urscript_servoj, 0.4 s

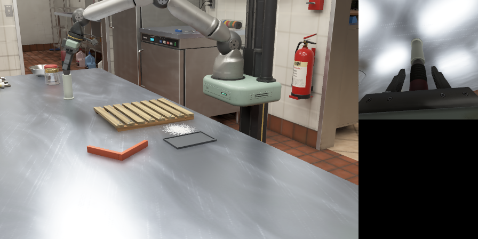R joints 10 51 -20 61 19 50 -6, 736 -260 152, 32 -14 -94, 41 91 1, 60. Torso joints 447. Base. Camera 1147 1540 455, -46 -84 -30, -88 48 0
servoj([0.1812, 0.8943, -0.3467, 1.0637, 0.3324, 0.8718, -0.1043])
rq_move(116)
set_torso([0.447])
set_base([0.000, 0.000, 0.0000])

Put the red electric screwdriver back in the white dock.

servoj([0.1821, 0.8671, -0.3539, 1.0204, 0.3194, 0.9400, -0.0905])
set_base([0.000, 0.000, -0.0001])
